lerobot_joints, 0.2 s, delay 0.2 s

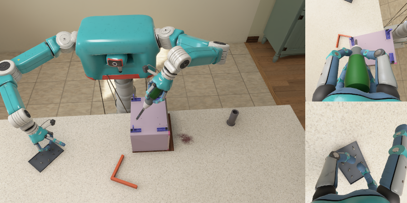R joints 61 69 -61 88 99 -68 44, 524 -337 66, 11 32 -94, 96 -29 1, 9, tips 0 -11 111, 96 0 109, 0 11 111, -96 0 109. L joints 90 65 -52 97 -65 85 -90, 477 172 343, 11 -48 -87, -85 -50 17, 29, tips 0 23 122, 21 0 123, 0 -19 122, -22 0 123. Torso joints 368. Base. Camera 1139 148 1088, -65 2 -76, 5 100 -1
{"right_j1.pos": 61.0, "right_j2.pos": 69.3, "right_j3.pos": -61.1, "right_j4.pos": 87.8, "right_j5.pos": 99.5, "right_j6.pos": -68.2, "right_j7.pos": 44.2, "right_grip.pos": 7, "right_thumb_x.pos": 0.0, "right_thumb_y.pos": -10.7, "right_thumb_z.pos": 111.0, "right_index_x.pos": 96.0, "right_index_y.pos": 0.0, "right_index_z.pos": 108.5, "right_middle_x.pos": 0.0, "right_middle_y.pos": 11.5, "right_middle_z.pos": 111.0, "right_ring_x.pos": -95.9, "right_ring_y.pos": 0.0, "right_ring_z.pos": 108.6, "left_j1.pos": 90.3, "left_j2.pos": 65.0, "left_j3.pos": -51.6, "left_j4.pos": 97.1, "left_j5.pos": -65.3, "left_j6.pos": 84.8, "left_j7.pos": -89.5, "left_grip.pos": 23, "left_thumb_x.pos": 0.0, "left_thumb_y.pos": 23.3, "left_thumb_z.pos": 122.1, "left_index_x.pos": 21.4, "left_index_y.pos": 0.0, "left_index_z.pos": 122.9, "left_middle_x.pos": 0.0, "left_middle_y.pos": -19.3, "left_middle_z.pos": 122.2, "left_ring_x.pos": -21.6, "left_ring_y.pos": 0.0, "left_ring_z.pos": 122.5, "t1.pos": 368.5, "forward.pos": 0.0, "left.pos": 0.0, "turn_left.pos": 0.0}

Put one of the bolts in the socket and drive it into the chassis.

{"right_j1.pos": 65.5, "right_j2.pos": 64.3, "right_j3.pos": -67.4, "right_j4.pos": 77.0, "right_j5.pos": 90.4, "right_j6.pos": -76.7, "right_j7.pos": 45.9, "right_grip.pos": 7, "right_thumb_x.pos": 0.0, "right_thumb_y.pos": -10.9, "right_thumb_z.pos": 111.1, "right_index_x.pos": 96.2, "right_index_y.pos": 0.0, "right_index_z.pos": 108.3, "right_middle_x.pos": 0.0, "right_middle_y.pos": 11.6, "right_middle_z.pos": 110.7, "right_ring_x.pos": -96.0, "right_ring_y.pos": 0.0, "right_ring_z.pos": 108.5, "left_j1.pos": 91.1, "left_j2.pos": 70.7, "left_j3.pos": -51.0, "left_j4.pos": 87.6, "left_j5.pos": -61.9, "left_j6.pos": 97.1, "left_j7.pos": -95.6, "left_grip.pos": 11, "left_thumb_x.pos": 0.0, "left_thumb_y.pos": -3.6, "left_thumb_z.pos": 107.0, "left_index_x.pos": -18.6, "left_index_y.pos": -2.0, "left_index_z.pos": 91.9, "left_middle_x.pos": -1.0, "left_middle_y.pos": 17.7, "left_middle_z.pos": 93.2, "left_ring_x.pos": 17.4, "left_ring_y.pos": -2.0, "left_ring_z.pos": 93.5, "t1.pos": 368.4, "forward.pos": 0.0, "left.pos": 0.0, "turn_left.pos": 0.0}
